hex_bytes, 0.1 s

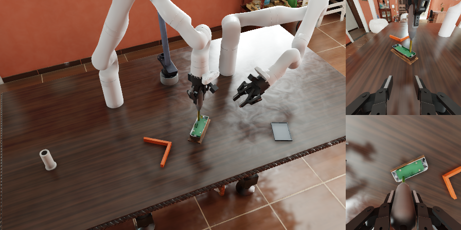R 76 960 1076, 0 100 0, -72 0 -70, 35. L 274 1034 1133, -80 47 -38, -43 0 90, 45. Camera 1132, -3 70 71, 100 4 0

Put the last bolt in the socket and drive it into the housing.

800800800800800800B34800800800800800800791
